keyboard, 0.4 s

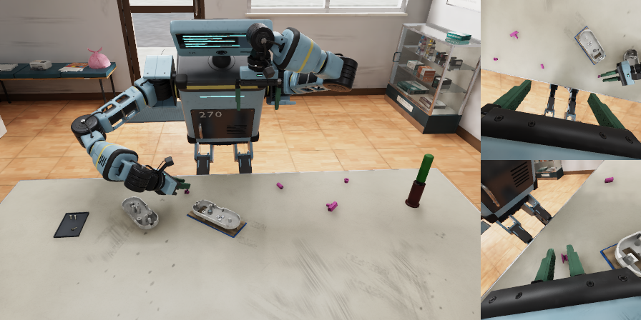R -204 734 992, 57 55 61, 71 5 -70, 23. L 57 422 988, 0 100 0, -100 0 -6, 110. Camera 785, 0 54 84, 100 0 0

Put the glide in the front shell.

R> d4 f1 w3 k12 q2 j13
